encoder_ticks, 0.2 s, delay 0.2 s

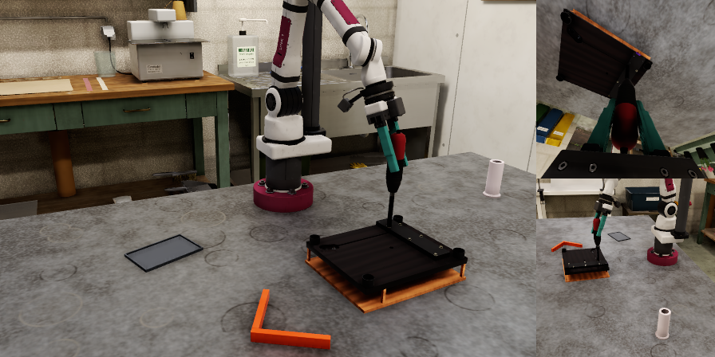R joints -10 6 122 4 37 -38, 375 96 213, 33 18 -93, -48 88 0, 34. Camera 1182 -538 537, -87 36 -34, 38 92 0
1933,2115,3434,2088,2472,1616,34

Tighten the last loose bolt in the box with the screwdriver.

1933,2118,3439,2089,2463,1620,0
